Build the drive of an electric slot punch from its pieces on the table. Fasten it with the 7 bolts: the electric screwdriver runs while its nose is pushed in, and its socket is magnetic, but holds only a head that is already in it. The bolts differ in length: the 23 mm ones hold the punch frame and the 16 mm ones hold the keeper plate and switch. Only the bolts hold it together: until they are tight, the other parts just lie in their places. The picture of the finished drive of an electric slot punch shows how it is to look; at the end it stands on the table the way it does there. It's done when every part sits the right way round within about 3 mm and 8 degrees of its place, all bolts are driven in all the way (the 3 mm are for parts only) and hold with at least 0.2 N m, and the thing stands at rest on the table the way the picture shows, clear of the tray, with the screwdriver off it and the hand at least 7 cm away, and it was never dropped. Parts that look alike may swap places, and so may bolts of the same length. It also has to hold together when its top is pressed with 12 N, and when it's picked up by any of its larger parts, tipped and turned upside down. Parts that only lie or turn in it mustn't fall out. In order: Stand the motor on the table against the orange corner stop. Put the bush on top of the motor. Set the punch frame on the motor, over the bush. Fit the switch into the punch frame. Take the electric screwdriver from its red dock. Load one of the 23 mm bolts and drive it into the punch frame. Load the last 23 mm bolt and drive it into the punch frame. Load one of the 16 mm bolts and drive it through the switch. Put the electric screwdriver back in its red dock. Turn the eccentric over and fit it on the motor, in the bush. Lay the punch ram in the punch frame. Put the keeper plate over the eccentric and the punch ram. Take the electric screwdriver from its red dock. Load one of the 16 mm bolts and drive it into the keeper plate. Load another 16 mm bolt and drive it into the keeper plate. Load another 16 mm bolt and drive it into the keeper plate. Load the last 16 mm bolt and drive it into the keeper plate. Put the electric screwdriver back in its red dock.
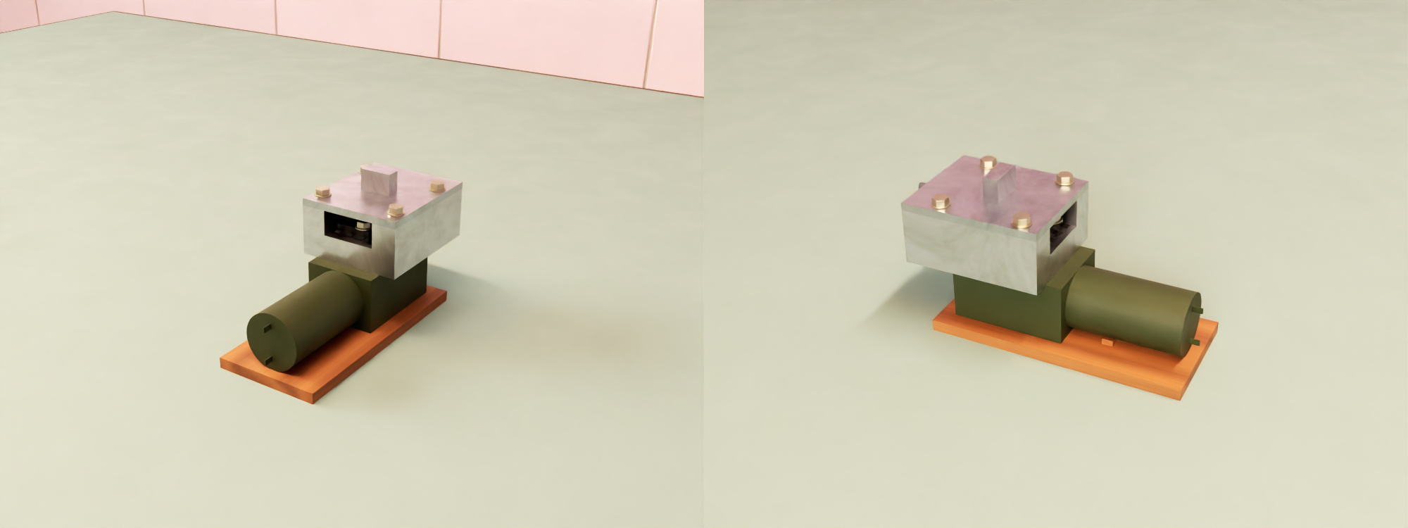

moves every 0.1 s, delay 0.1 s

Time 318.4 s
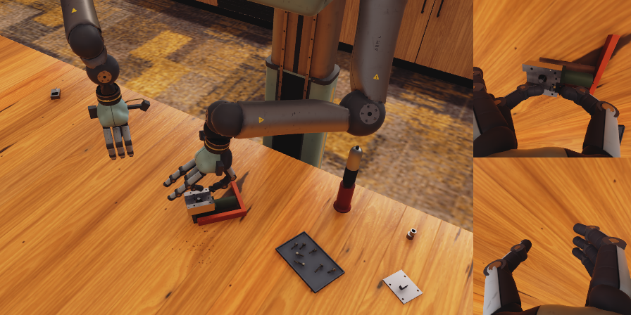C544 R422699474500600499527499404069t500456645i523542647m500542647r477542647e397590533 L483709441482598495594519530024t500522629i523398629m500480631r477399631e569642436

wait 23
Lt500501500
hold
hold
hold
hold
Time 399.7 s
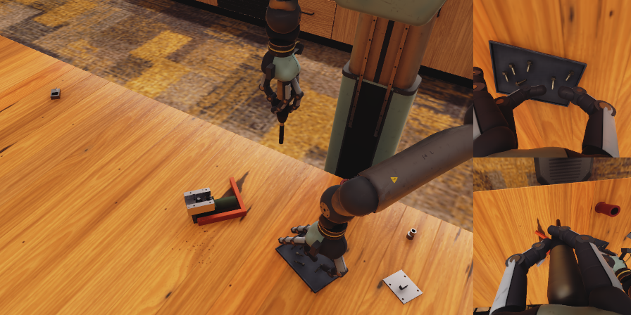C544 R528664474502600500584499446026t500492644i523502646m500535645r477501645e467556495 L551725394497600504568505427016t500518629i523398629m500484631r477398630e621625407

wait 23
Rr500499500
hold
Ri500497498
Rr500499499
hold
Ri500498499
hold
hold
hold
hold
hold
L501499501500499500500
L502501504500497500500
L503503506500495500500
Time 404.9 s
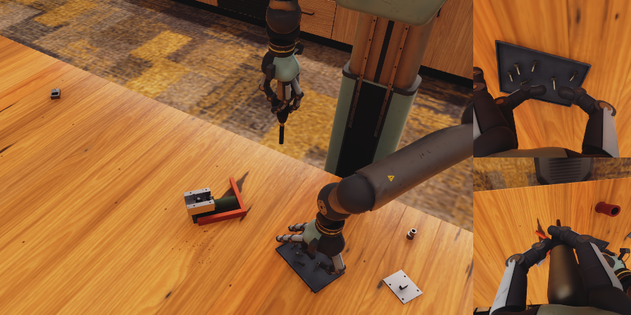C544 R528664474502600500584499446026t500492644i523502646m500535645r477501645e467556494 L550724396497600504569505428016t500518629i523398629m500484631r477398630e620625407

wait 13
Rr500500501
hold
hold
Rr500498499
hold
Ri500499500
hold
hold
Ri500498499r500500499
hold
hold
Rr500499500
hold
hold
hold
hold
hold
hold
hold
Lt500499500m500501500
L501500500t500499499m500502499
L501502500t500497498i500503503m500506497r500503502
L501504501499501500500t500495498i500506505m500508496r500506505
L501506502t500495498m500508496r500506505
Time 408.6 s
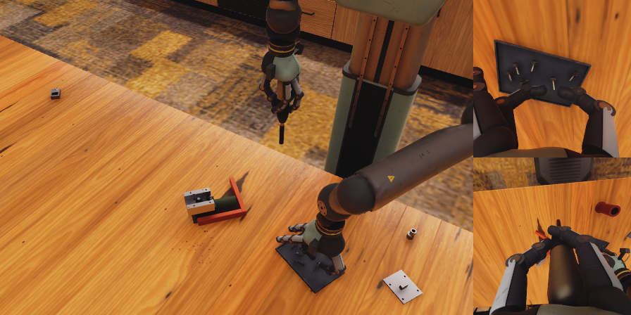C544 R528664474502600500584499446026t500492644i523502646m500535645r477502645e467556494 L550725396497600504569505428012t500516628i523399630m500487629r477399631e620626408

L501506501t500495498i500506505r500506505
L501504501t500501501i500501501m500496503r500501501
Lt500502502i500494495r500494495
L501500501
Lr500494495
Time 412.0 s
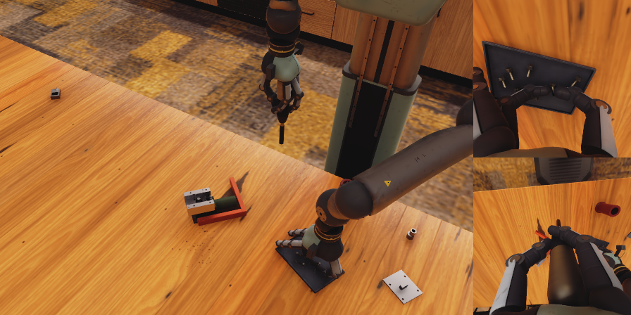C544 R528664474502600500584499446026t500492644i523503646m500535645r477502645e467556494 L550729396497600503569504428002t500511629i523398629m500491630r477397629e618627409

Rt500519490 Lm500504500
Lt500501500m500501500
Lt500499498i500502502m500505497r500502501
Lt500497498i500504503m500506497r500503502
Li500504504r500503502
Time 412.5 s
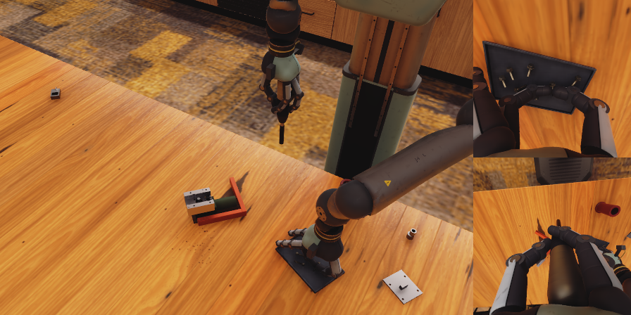C544 R528664474502600500584499446026t500492644i523503646m500535645r477502645e467556494 L550729396497600503569504428000t500510629i523398630m500494630r477399630e618627409

Lr500504504
Rt500520489 Lt500496498i500504503m500506497r500503503
Li500503502m500507496r500505504
Lt500495497r500502501
Li500504503m500508495
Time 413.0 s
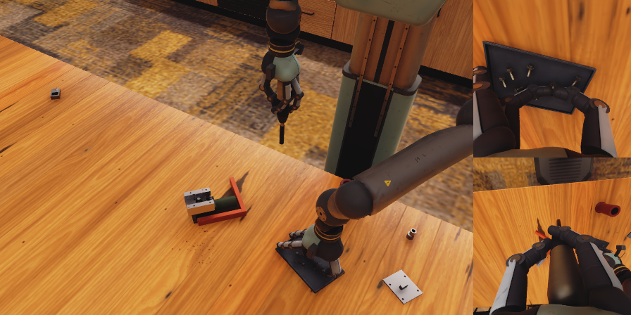C544 R528664474502600500584499446025t500492644i523503646m500536645r477502645e467556494 L550729396497600504569505428000t500509629i523403634m500494630r477404635e618627409

Lt500494497i500506504m500509495r500498499
L502497501i500507505m500510494r500498499
L502493501t500493496r500499500
L501488500i500507504m500511493r500502502
L500484501t500494496i500507504r500504503
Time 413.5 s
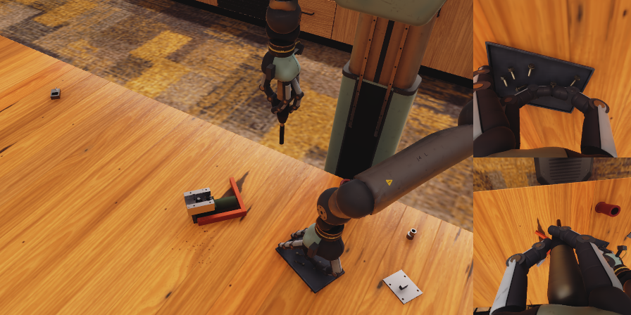C544 R528664474502600500584499446025t500492644i523503646m500536645r477502645e467556495 L551727396497600503569505428000t500509629i523409638m500494631r477406637e620626408

L500484501i500507504m500510494r500504503
L501488501t500495497i500506504m500509494
L501493500i500506503
Li500506503
Lm500508495r500501501
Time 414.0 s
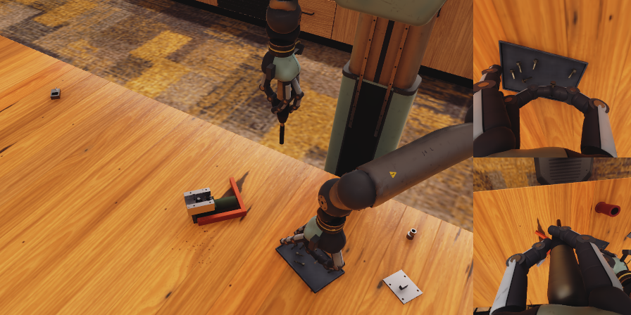C544 R528664474502600500584499446025t500492644i523503646m500536645r477502645e467556495 L550722396497600503569504428000t500509629i523418643m500494631r477410639e621625407

L500499501
Li500502501
Lt500496497
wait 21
Ri500498500
hold
hold
Ri500497499r500499500
Lt500496498
hold
Rt500519489
hold
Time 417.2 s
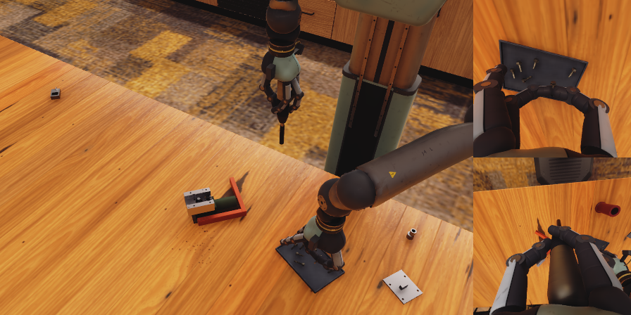C544 R528664474502600500584499446026t500492644i523503647m500536645r477502646e467556494 L550722396497600503569504428000t500509629i523422645m500494631r477411640e621625407

hold
hold
hold
hold
hold
hold
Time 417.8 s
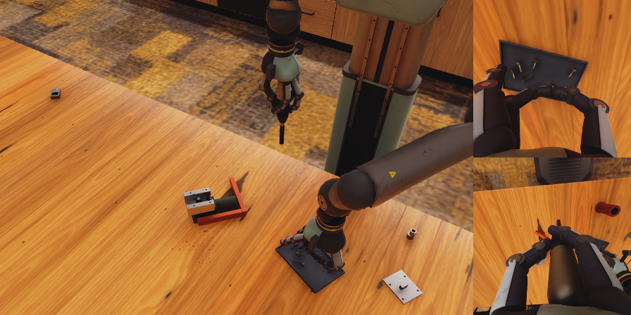C544 R528664474502600500584499446026t500492644i523503647m500536645r477502646e467556494 L550722396497600503569504428000t500509629i523422645m500494631r477411640e621625407

hold
hold
hold
hold
hold
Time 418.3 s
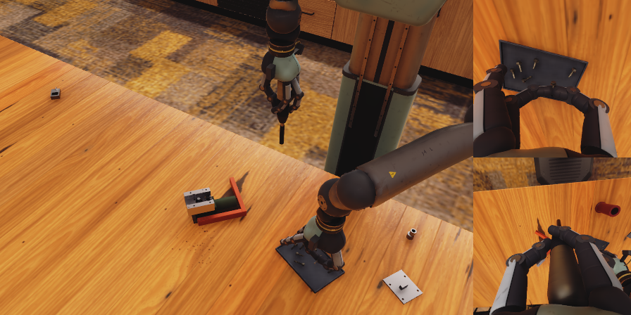C544 R528664474502600500584499446026t500492644i523503647m500536645r477502646e467556494 L550722396497600503569504428000t500509629i523422645m500494630r477411640e621625407

hold
hold
R501498499 L501499501501499501500
R501497495 L501499501502497502500
R501496488 L500498501504494502500
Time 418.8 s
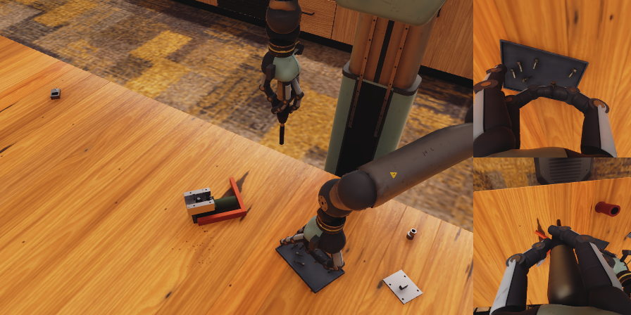C544 R528664473502600500584499446026t500492644i523503647m500536645r477502646e467556494 L550722396496600505570506429000t500509629i523422645m500495630r477411640e621625407

R502495480 L500497502508490503500
R501494472 L499497502511486505500
R500493464501500501500 L500496502514483507500
R500492459 L500496503515481507500
R501490457e515493482 L499495503516479507500
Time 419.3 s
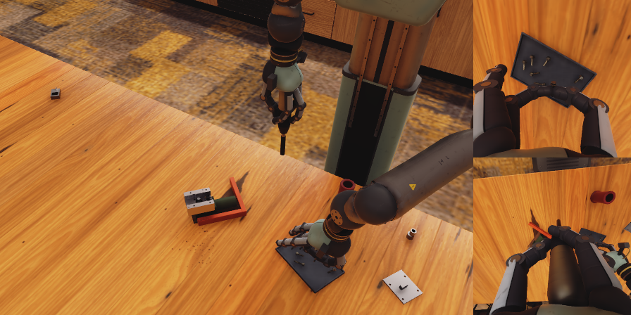C544 R528661456501600501584500446026t500492644i523503647m500536645r477502646e472554487 L549720397483596523585526454000t500508629i523422645m500495630r477411640e626627407

R500490458 L498495504517479507500
R500491458 L498495503518479507500
R500492459500500501500 L498496504518480507500
R500492458i500496498m500478494r500498499 L498495505518480507500
R500491458e522496480 L498495505518480507500
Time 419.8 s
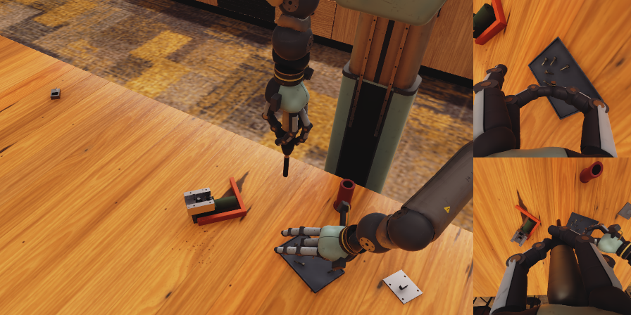C544 R528657432500600502584501446025t500492644i523503646m500536645r477502646e482552477 L547718399458581541589545502000t500508629i523422645m500495630r477411640e632631410

R499491459500500500500 L498495505519480507500
R499491462i500497499 L498495505520481506500
R500492470 L498495506519482506500
R499493477 L497495506519481507500
R499495485500500501500t500519490 L497496507520481507500
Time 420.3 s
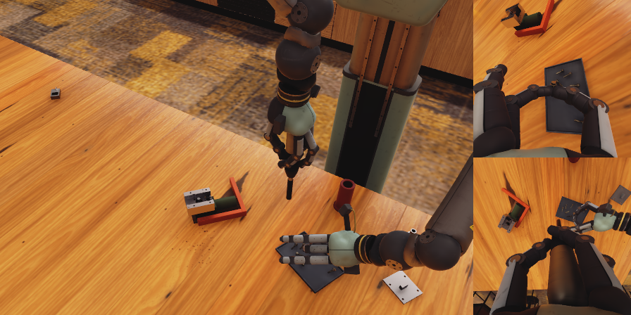C544 R528654412500600502584501446025t500492644i523502646m500536645r477501646e492551468 L545715401433557547574545550000t500508629i523422645m500495630r477411640e636637415

R500497493 L497495507520483508500
L497495508521483508500
R499498501499500500500 L496494507522483508500
L495494508522484509500
L495494508521485510500e495508510
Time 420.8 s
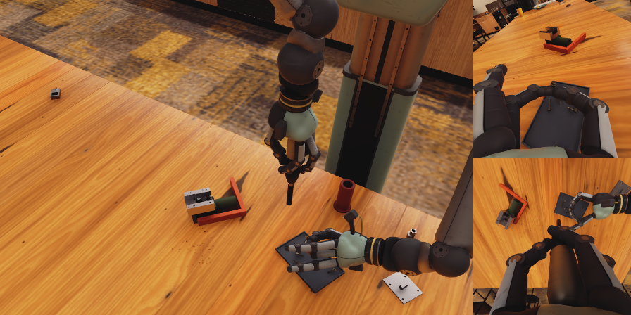C544 R528653410499600503584502446025t500492644i523502646m500536645r477501646e494551467 L542712403412528539546527585000t500508629i523422645m500495630r477411640e636642422

R500498502r500499500 L495494508520486510500
L494494509519488509500
L490494508516490508500
Rr500498499 L488495507511492506500
L488496505507495504500
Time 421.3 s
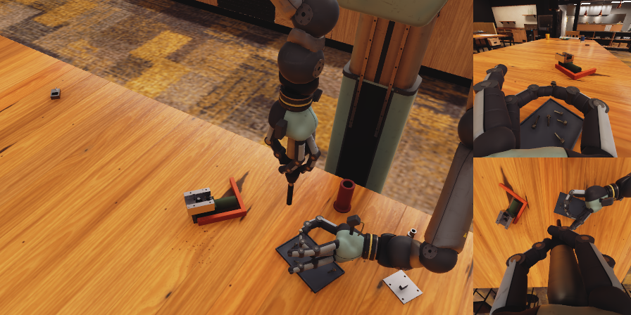C544 R528653410499600502584502446025t500492644i523502646m500536645r477502646e494551467 L538710406403503524524503597000t500508629i523422645m500495630r477411640e631645427

L490497505504498503500
L492497504501499501500
Rr500499500 L495498503
hold
L500498502
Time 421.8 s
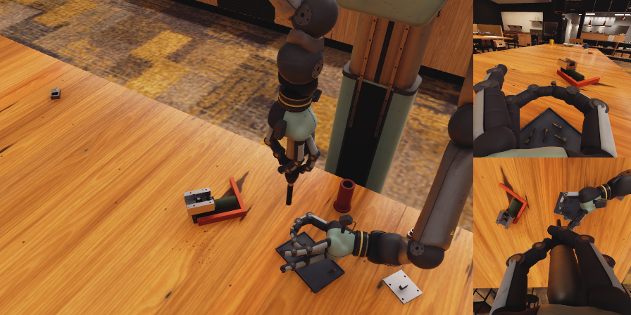C544 R528653410499600503584502446025t500492644i523502646m500536645r477502646e494551467 L534709407402500522522500598000t500508629i523422645m500495630r477411640e627645427

Rr500498499
hold
hold
hold
Rr500499500
hold
hold
Rr500498499
hold
hold
hold
hold
hold
hold
hold
hold
Lm500508494
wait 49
R501500501
R501504500500498500500
R502511498500496500500
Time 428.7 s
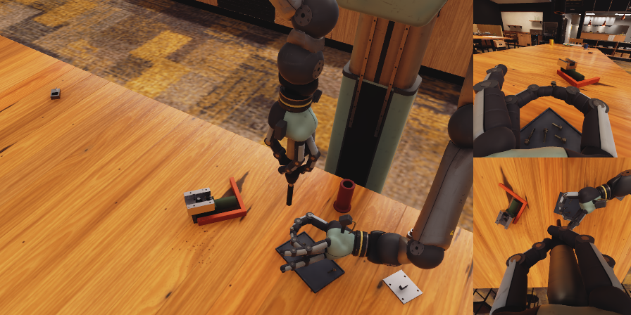C544 R528654410499600503585502447025t500492644i523502646m500536645r477501646e494552467 L534709407402500522522500598000t500508629i523422645m500495630r477411640e627645427

R504518497500494500500
R506523496500492501500e514512488
R507525495500491501500
R506522495500492501500
R504516497500494500500
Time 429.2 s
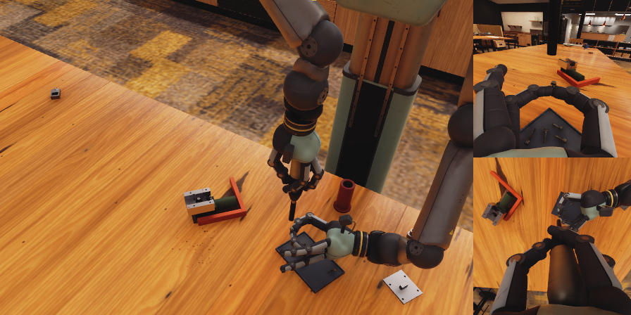C544 R531667407497600503591504459025t500492644i523502646m500536645r477501646e501559461 L534709407402500522522500598000t500508629i523422645m500495630r477411640e627645427

R502509499500496500500
hold
R500499501499500500500
hold
hold
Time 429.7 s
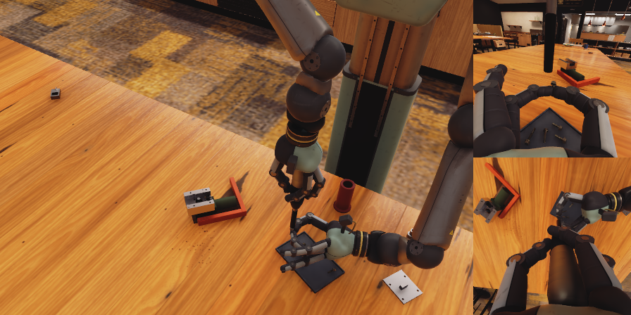C544 R531670406497600503593504462025t500492644i523502646m500536645r477501646e502561460 L534709407402500522522500598000t500508629i523422645m500495630r477411640e627645427

hold
hold
hold
hold
hold
hold
hold
hold
hold
hold
hold
hold
Ri500498499
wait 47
Lt500497499
hold
R500498502500499500500
R500500503500496500500
R500502505500492500500
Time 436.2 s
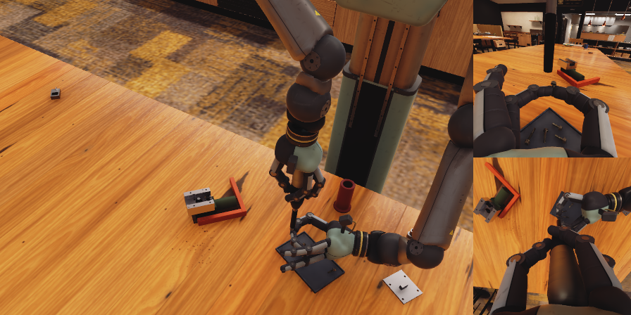C544 R531670406497600503594504465025t500492644i523502646m500536645r477501646e502560460 L534709407402500522522500598000t500508629i523422645m500495630r477411640e627645427

R500505506500490500500
R499505506500490500500
R499504505500493500500
R499502503
R500501502
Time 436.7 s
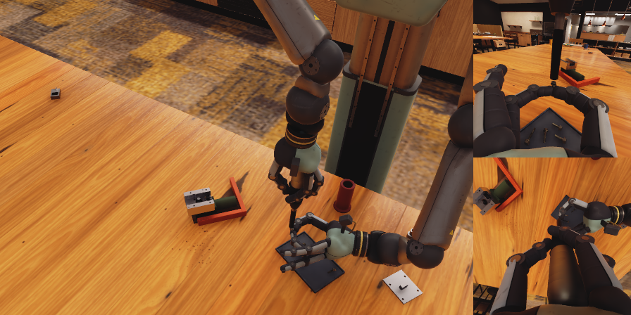C544 R531673408496600503597505478025t500492644i523502646m500536645r477501646e502561460 L534709407402500522522500598000t500508629i523422645m500495630r477411640e627645427

R500499501
hold
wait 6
R501499501
R502499501
R501500501
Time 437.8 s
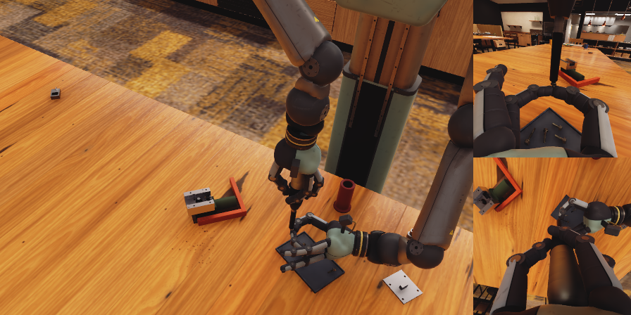C544 R531674408496600503597505478025t500492644i523502646m500536645r477501646e502562460 L534709407402500522522500598000t500508629i523422645m500495630r477411640e627645427

hold
hold
R501499502
hold
Rt500519489
R499498502
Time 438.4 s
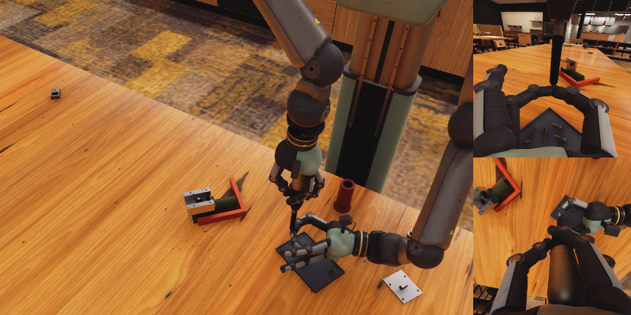C544 R531674408496600503597505478025t500492644i523502646m500536645r477501646e502562460 L534709407402500522522500598000t500508629i523422645m500495630r477411640e627645427

hold
R499499501 L500497502
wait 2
R500499502
R500500502
R500501502
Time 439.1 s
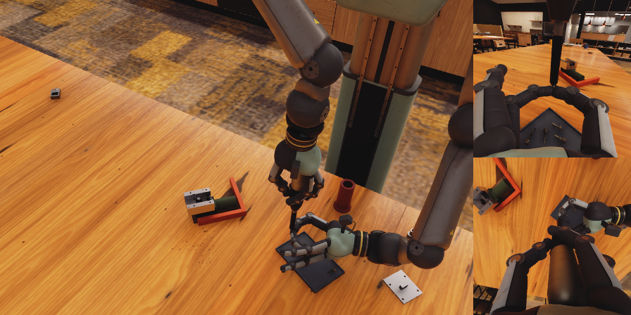C544 R531674408496600503597504478025t500493644i523502646m500536645r477501646e502562460 L534709407402500522522500598000t500508629i523422645m500495630r477411640e627645427

R500501502i500498500
R500501502
Lm500509493
Ri500497499
hold
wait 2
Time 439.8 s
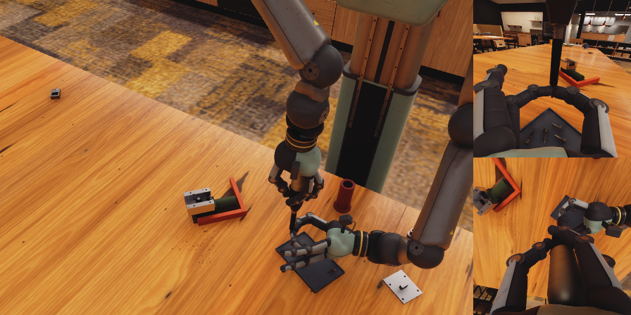C544 R531675408496600503597504478025t500493644i523502646m500536645r477501646e502563460 L534709407402500522522500598000t500509629i523422645m500494631r477411640e627645427

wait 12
Rr500499500
Rt500519490
hold
Ri500496498
Rr500498499
hold
Ri500497499
Ri500498499
R500499501m500477494
R500497501
R500494501
R500490501
R500487499
R499488497
R499490496 L501499502
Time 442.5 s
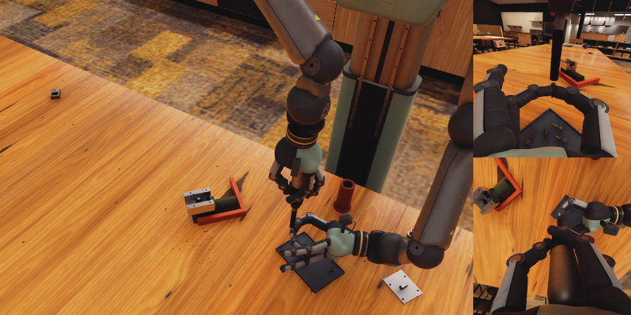C544 R531672407496600503597505478025t500493644i523502646m500536645r477501646e502560460 L534709407402500522522500598000t500509629i523422645m500494631r477411640e627645427

R499493497e504495499
R499495499
hold
hold
hold
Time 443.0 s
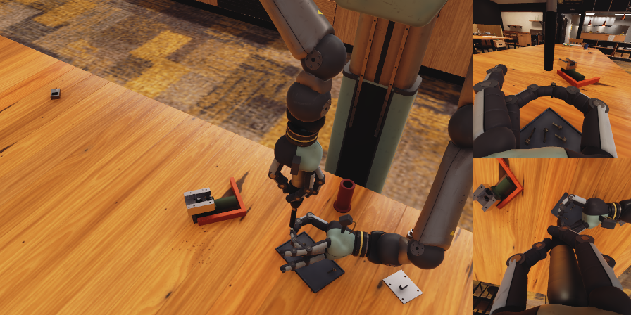C544 R531669405496600503597505478025t500493644i523502646m500536645r477501646e503559460 L534709407402500522522500598000t500509629i523422645m500494631r477411640e627645427

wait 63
Rt500519489
hold
hold
hold
hold
hold
hold
hold
hold
R500500502
R501503504
R501506506
R501508507
R501508507
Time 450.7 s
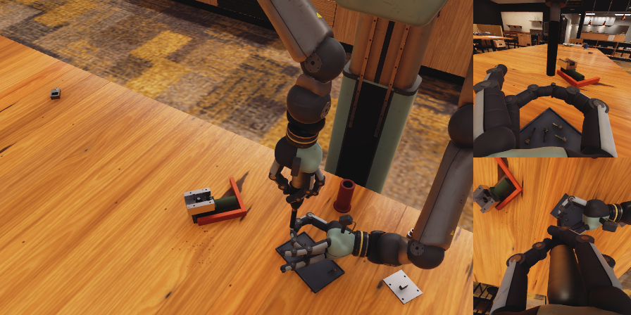C544 R531673407496600503597505478025t500493644i523502646m500536645r477501646e502560460 L534709407402500522522500598000t500509629i523422645m500494631r477411640e627645427

R500505505
R500502502
hold
hold
hold
hold
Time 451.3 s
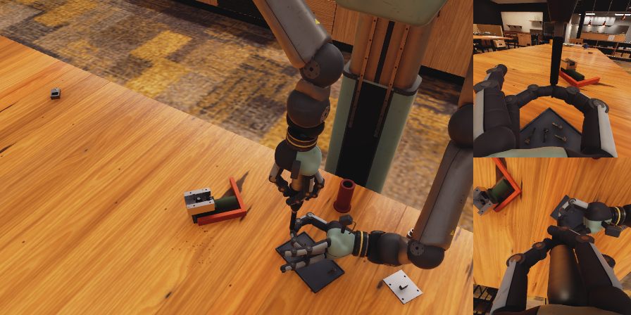C544 R531675408496600503597505478025t500493644i523502646m500536645r477501646e502562460 L534709407402500522522500598000t500509629i523422645m500494631r477411640e627645427

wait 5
R499498502
hold
R499499501
hold
R501499501
R501499501
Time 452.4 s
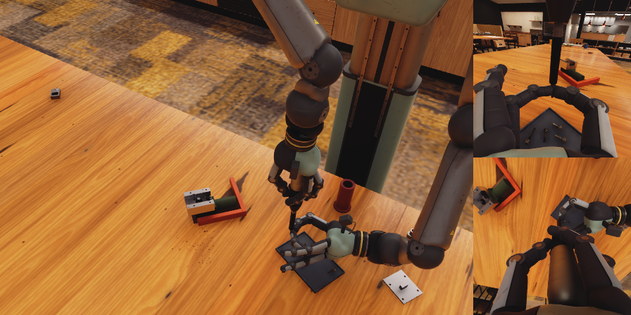C544 R531675408496600503597505478025t500493644i523502646m500536645r477501646e502562460 L534709407402500522522500598000t500509629i523422645m500494631r477411640e627645427

R501499502
R500499503
hold
R498499501
R498498500
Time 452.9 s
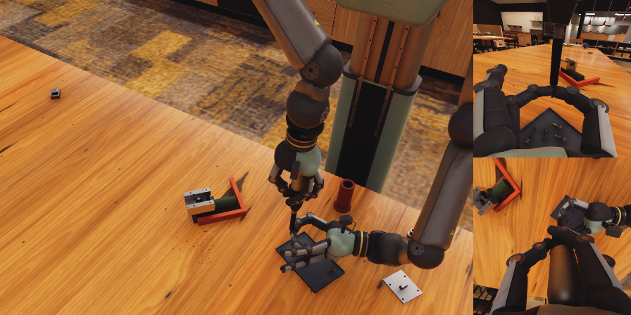C544 R531675408496600503597505478025t500493644i523502646m500536645r477501646e502562460 L534709407402500522522500598000t500509629i523422645m500494631r477411640e627645427

R499498500
R501499501
hold
hold
L500497502
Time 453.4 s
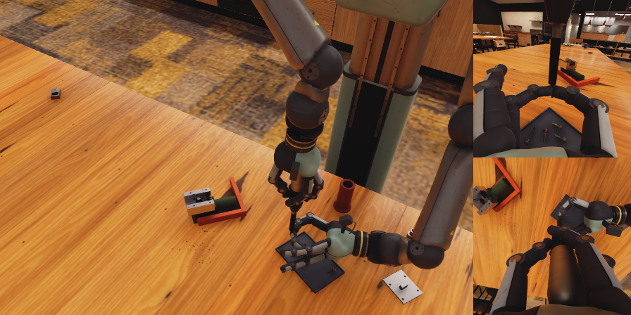C544 R531675407496600503597505478025t500493644i523502646m500536645r477501646e502562460 L534709407402500522522500598000t500509629i523422645m500494631r477411640e627645427

R500499502
hold
R500500502
hold
Ri500499500
hold
hold
Ri500498499
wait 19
R500499502
R500497502
R500494502
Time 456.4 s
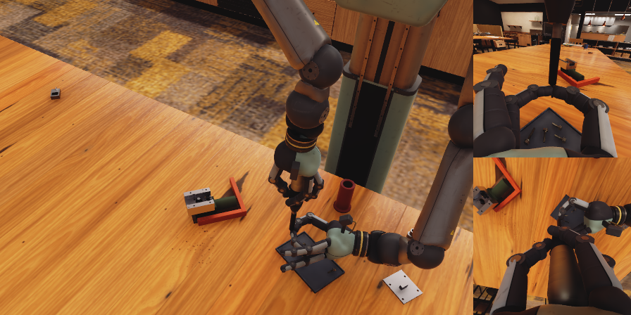C544 R531675408496600503597505478025t500493644i523502646m500536645r477501646e502562460 L534709407402500522522500598000t500509629i523422645m500494630r477411640e627645428

R499491501
R499488498
R499488496
R499490496
R499493498
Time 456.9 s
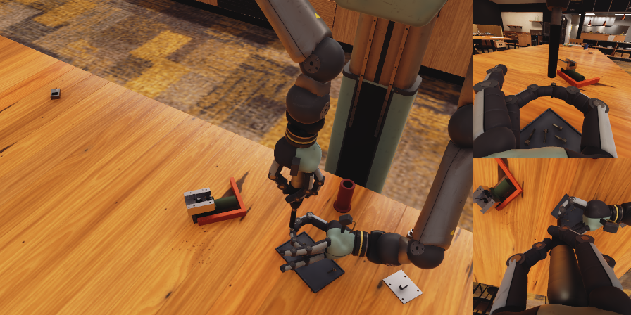C544 R531671406496600503597505478025t500493644i523502646m500536645r477501646e502560460 L534709407402500522522500598000t500509629i523422645m500494630r477411640e627645428

R499495499
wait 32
Lm500509494
hold
hold
hold
hold
hold
hold
hold
hold
hold
hold
hold
hold
hold
hold
hold
hold
hold
hold
hold
hold
hold
hold
hold
hold
hold
hold
hold
Lt500496498
hold
hold
hold
hold
hold
hold
hold
hold
hold
hold
hold
hold
hold
R501500503
